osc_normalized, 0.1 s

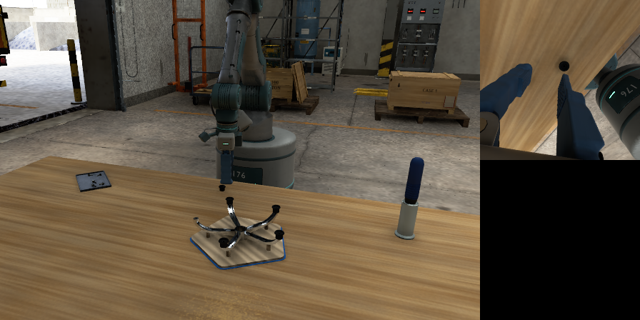R 452 34 822, -8 -1 -100, -96 -26 8, 48. Base. Camera 1503 407 1265, -90 -28 -34, -31 95 1

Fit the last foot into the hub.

[-0.025, -0.033, -0.033, 0.000, 0.000, 0.000, -0.07, 0.000, 0.000, 0.000]
